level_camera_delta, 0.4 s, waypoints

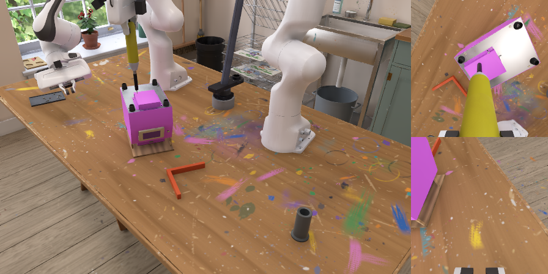R -521 581 1239, 42 60 -69, -90 17 -40, 10. L -227 295 1071, 0 100 0, 21 0 98, 34. Camera 735, 0 54 84, 100 0 0

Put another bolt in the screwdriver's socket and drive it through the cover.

R437536578535511509500 L584507504500500499466
